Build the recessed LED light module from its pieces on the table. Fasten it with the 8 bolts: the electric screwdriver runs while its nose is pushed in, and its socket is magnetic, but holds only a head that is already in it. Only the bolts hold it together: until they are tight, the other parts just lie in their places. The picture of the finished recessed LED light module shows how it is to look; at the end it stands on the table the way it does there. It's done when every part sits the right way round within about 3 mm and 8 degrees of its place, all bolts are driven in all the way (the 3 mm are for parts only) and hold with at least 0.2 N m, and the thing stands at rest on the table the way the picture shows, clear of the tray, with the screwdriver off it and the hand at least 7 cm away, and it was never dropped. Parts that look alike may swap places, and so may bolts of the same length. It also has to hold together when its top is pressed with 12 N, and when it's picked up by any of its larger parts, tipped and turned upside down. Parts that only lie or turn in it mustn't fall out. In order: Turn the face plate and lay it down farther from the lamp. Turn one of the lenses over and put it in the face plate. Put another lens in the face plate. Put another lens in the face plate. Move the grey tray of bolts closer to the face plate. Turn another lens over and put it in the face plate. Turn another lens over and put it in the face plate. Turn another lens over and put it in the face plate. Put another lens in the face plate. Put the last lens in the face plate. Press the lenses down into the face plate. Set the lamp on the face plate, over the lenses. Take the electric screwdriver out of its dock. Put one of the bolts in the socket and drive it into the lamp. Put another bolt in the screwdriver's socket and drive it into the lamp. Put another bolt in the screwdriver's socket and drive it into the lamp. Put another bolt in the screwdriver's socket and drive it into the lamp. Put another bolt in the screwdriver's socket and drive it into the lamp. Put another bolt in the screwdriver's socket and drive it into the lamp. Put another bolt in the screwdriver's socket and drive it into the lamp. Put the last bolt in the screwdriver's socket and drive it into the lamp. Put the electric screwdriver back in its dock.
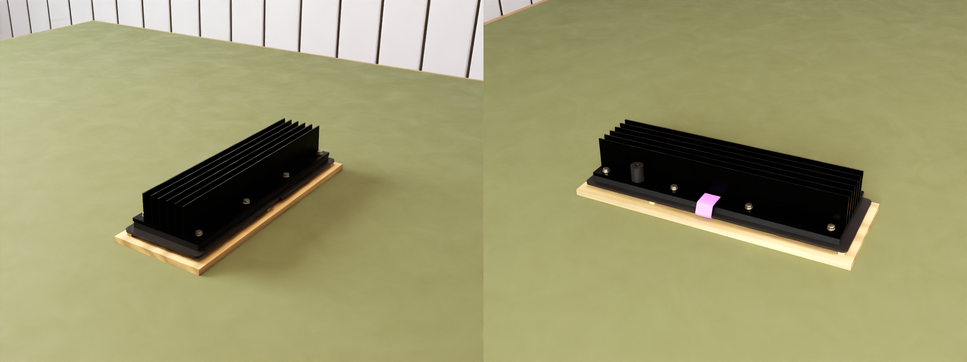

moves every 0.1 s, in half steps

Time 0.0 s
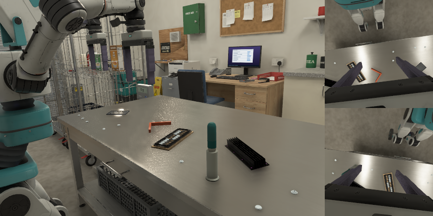C514 R480535475500600500437500578128e445479409 L421529570500600500437500578128e356484600

hold
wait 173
E491495
E469483
E442468
E428460
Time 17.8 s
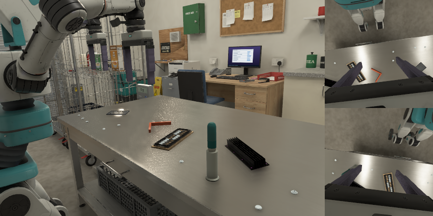C514 R480535475500600500437500578128e445479409 L421529570500600500437500578128e356484600

E435464
hold
hold
hold
hold
hold
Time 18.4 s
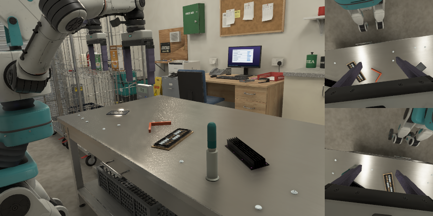C514 R480535475500600500437500578128e445479409 L421529570500600500437500578128e356484600

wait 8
R501500498500502500500
R503500497501506498500
R505500497503512500500
R508500493504516501500
R509500492506522499500
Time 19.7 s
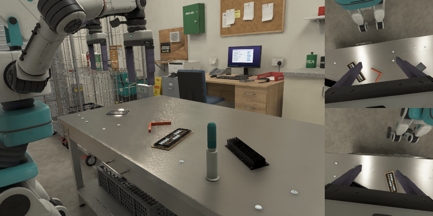C514 R481535474500600502444498583128e444480408 L421529570500600500437500578128e356484600

R512500489508528499500
R513502487508534499500
R516502487510538500500
R516504487512542502500
R518506487513548503500
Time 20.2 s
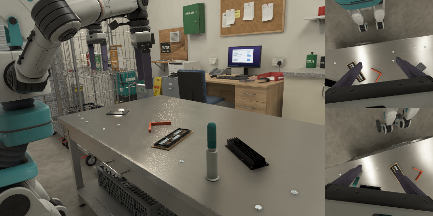C514 R485535470502599511475490596128e443485402 L421529570500600500437500578128e356484600

R520508485515552504500e490522474
R520508488516554505500
R519510489517556508500
R519512492518560512500
R521514496520562514500
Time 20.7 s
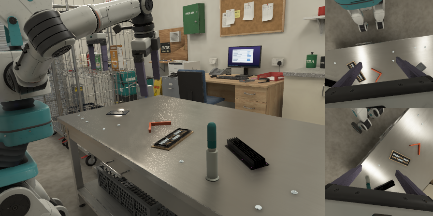C514 R491538467505596527535473590128e441493395 L421529570500600500437500578128e356484600

R521516499520562516500
R519518505522564520500
R520520511522564523500
R517520517524562524500
R517520524523562529500e508552493
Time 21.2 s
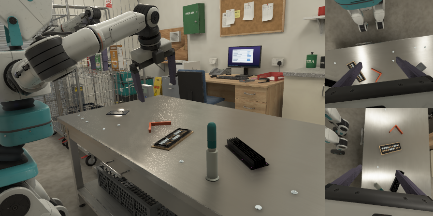C514 R496543469506590543581470551128e442507390 L421529570500600500437500578128e356484600

R515520533522560530500e514550501
R513520538522560533500e516550505
R511516547522556536500
R507514552520554539500e523546516
R503514557517550539500e525538520
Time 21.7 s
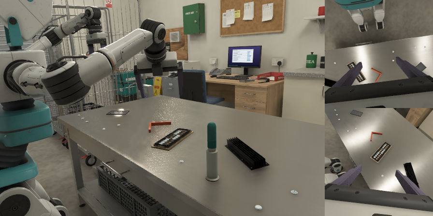C514 R499548482505581558599502490128e447521392 L421529570500600500437500578128e356484600

R498514560513546538500e527534527
R492514561507542536500e530530532 Le500506497
R486514556498534532500e531522535
R479510548490532528500e534512540
R478510534485522516500e528498535
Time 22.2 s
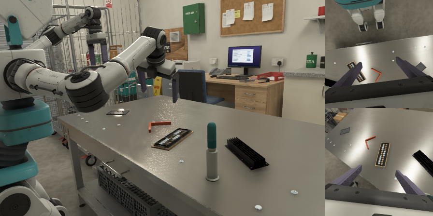C514 R497552496501582558587528459128e455528402 L421529570500600500437500578128e356483600

R481514518481516508500e525496533
R487508510478514502500e523490532
R489504504476514498500e522484530
R493500499475514496500e520480529
R498496496477514494500e517478527
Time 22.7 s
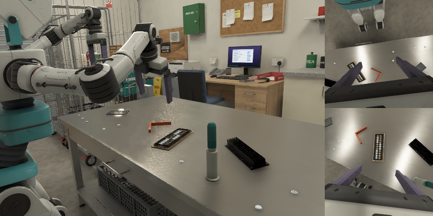C514 R493554498508593536578517440128e461524411 L421529570500600500437500578128e356483600

R502492494479516491500 Le501504498
R505488491480516489500e512474523
R506484489482516488500e507464516 Le500504497
R507480488484516487500
R508482486486516486500e506476518
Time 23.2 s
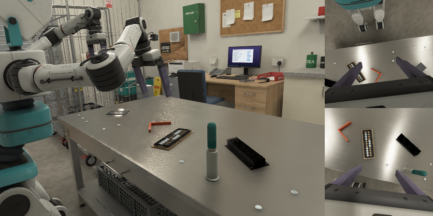C514 R494550495523596517568497427128e465518417 L421529570500600500437500578128e356484600

R512478489489516486500
R507480488490514487500e503474513
R506484489490512490500
R508482491492510491500e501480508
R506486492493508492500
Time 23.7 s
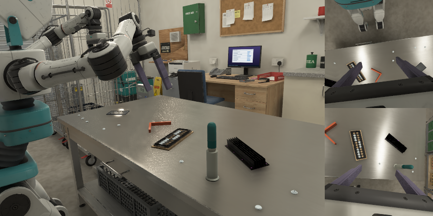C514 R497545492535594505558483420128e465511420 L421529570500600500437500578128e356484600

R505488494496506492500
R502492494497504495500
hold
R501498498500502500500
hold
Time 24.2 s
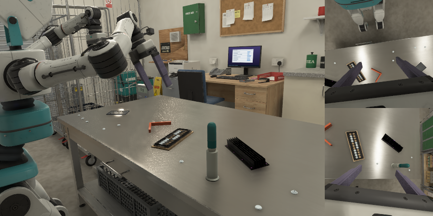C514 R497543491538593502555479419128e466510421 L421529570500600500437500578128e356484600

hold
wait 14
L497502503500494500460
L494506511499484502460e484488500
Re498494499 L489508520497474500460
L486510524494466501500
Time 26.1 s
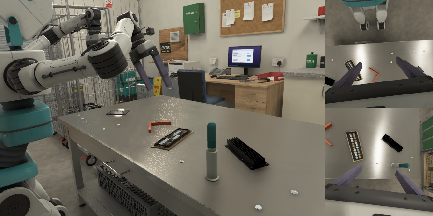C514 R497543491538593502555480419128e465510421 L420530572499600499429500570118e353482601

R499500502 L479516532494456501460
L476522540494444501460e457506524
L475522544493436499460
L472520547491434498473
L471522549493434497500
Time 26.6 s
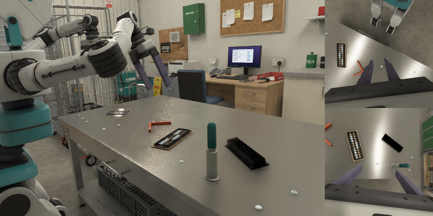C514 R497543491538593502555480419128e465510421 L414535582502600494404504529040e341485608

L471522546493436497500e438512522
L469520545493436497500
L469520545494434495500
L469524547495434493500
L472524547495436493500
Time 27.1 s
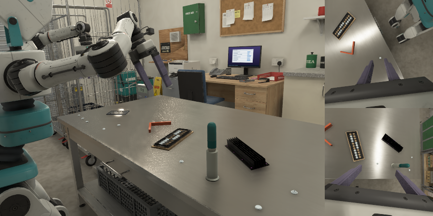C514 R497543492538593502555480419128e465510421 L405542596513599491409509460040e323489614

L472524547498436493500
L472524547498434493500
L471524549498434493500
L470522547501434493500
L471520546501436493500
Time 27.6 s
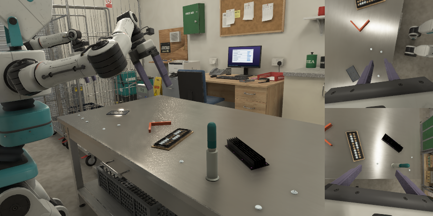C514 R497543492538593502555480419128e465510421 L397549609523597501451513414040e307496616

L471520546501436493500
L469522547502434494500
L471520549505434494500e471508497
L472520547505436494500
L474522545505436494500
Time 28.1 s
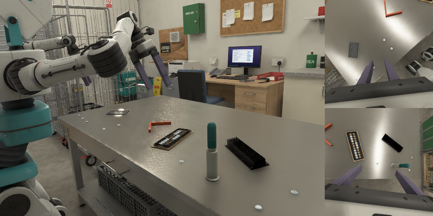C514 R497543492538593502555480419128e465509421 L389553621524595518505517402040e298500615

L474524545507436495500
L475520544507440495500
L480516535505450497500e506494499
L484512526504462498500
L486508520504472501500
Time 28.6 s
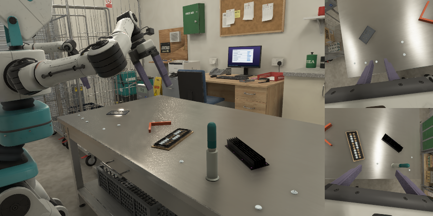C514 R497543491538593502555480419128e465510421 L383559633514593534559520422040e298500615

L487508516504476501500
L491506511503484500500
hold
hold
hold
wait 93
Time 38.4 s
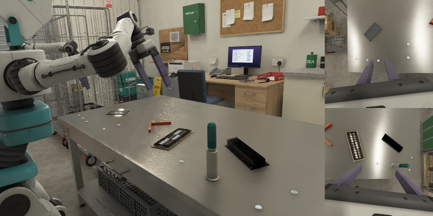C514 R497543491538593502555480419128e465510421 L381560635510592537567522429040e299500616

R501500498 L503500500 B500500497
R502500488500502500500 L511500499 B500500487
R501500470500506500500 L529500493500504500500 B500500473
R500500452500510500500 L547500486500510500500 B500500459
R496500442500510500500 L554500480500512500500 B500500448
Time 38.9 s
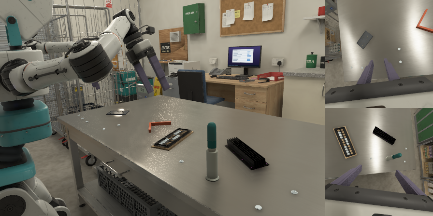C514 R496543469538592496542479412128e458511408 L402561629515592535556521420040e314498619

R492500444500510500500 L551500479500510500500 B500500439
R492500453500508500500 L543500480500510500500 B500500433
R491500463500508500500 L533498482500508500500 B500500429
R492500476 L522498486 B500500428
R494500489 L510500491501502498500 B500500431
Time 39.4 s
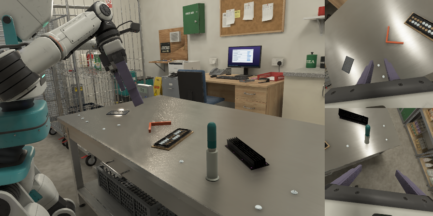C514 R481543421535592485511480403128e426513375 L446560603525593529527522406040e359495620

R499500502 L500500500 B500500436
R506498514 L488500511501498498500 B500500444
R515500524500496500500 L480500522498496500500e475500510 B500500454
R522500533500492500500 L471500531498492500500 B500500467
R528500541500490500500 L466500537500490500500 B500500480
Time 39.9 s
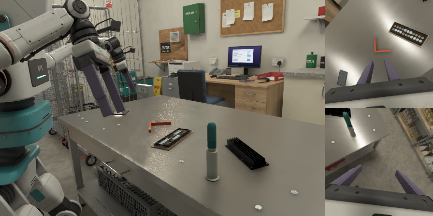C514 R471543403532592480497480402128e406512364 L460560588529592525515521403040e380496617

R531500551498488500500 L462502543500490500500 B502500495
R533500555498488500500 L458502547500488500500 B512500509
R535500559500488500500 L455502549500486500500 B527501523
R537502556500488502500e536484531 L457504544500488502500 B541501534
R532504550500488502500 L462504536500490502500 B549502541
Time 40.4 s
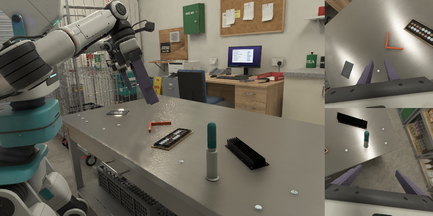C514 R498543430535593486516479404128e433509377 L452561610525592530532521408040e371502626

R519500538500492500500 L469500525500492500500 B551502543
R508500520 L481500512 B546502539
R500500500 L500500500 B536501530
R490498476501504498500 L519498487501504502500 B520500517
R482498458501508498500 L533496477502508501500
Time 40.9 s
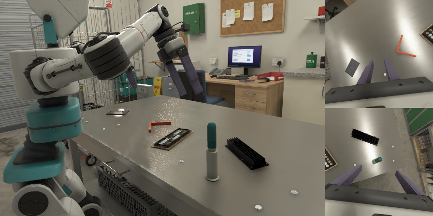C514 R524543453536593490527479406128e470508396 L457561625520592532542521412040e373504633

R480496453503508499500 L536494474500508500500
R485498463502506501500 L528498480500506500500
R495502484500504500500 L518502491e512488496
R499502496 L507502498500502500500
R499498497
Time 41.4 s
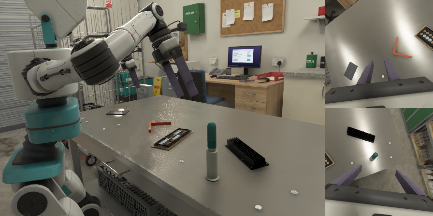C514 R520543445537592489523479405128e465510390 L462560621522592532539522410040e379500631

hold
hold
hold
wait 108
L503502497
L508506490499498502500
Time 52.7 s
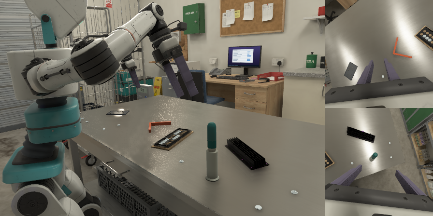C514 R520543445537592489523479405128e465510391 L462561621522592532538522410040e379500631

L515512480497494501500
L525522464495492503500
L533530450494488504500
L542538438492486504500
L547542429491484503500
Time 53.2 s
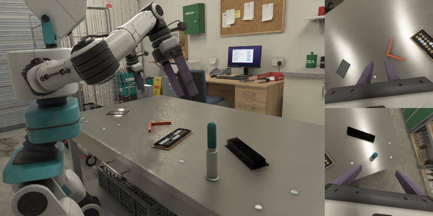C514 R520543445537592489523479405128e465510391 L470567610516594529546519413040e394497627

L548544425491484503500e585492461
L548542425491484503500
L552540426491484503500
L554540427491484503540
R500500500 L550540426491484501540
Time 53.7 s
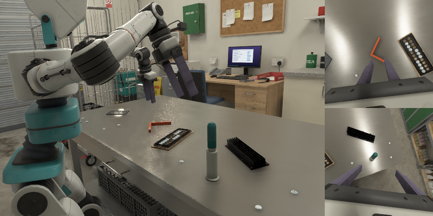C514 R520543445537592489523479405128e465510391 L484579589507597523559514421040e417498614

L547540427491484501540
L547540429489484501540
L548540430489484501540
L548542430489486501540
L548544430489486501540
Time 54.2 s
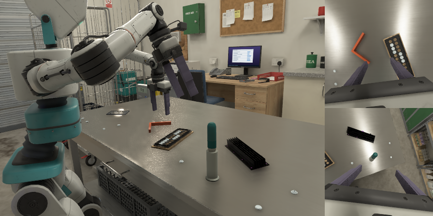C514 R520543445537592489523479405128e465510391 L497591569502599514571509430097e434507599

L548546432489484501500
L545548435490482499500
L538552441490484499500
L531554451490484499500
L521550469492486499500
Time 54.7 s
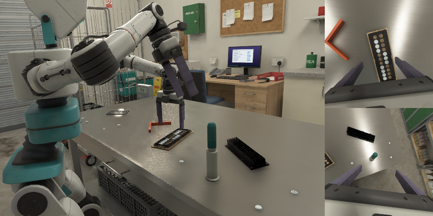C514 R520543445537592489523479405128e465510391 L508605552499600505581503442120e444519583

L511542485492490497500
L504530495494494498500
L500518500498496499500
L500508500
hold
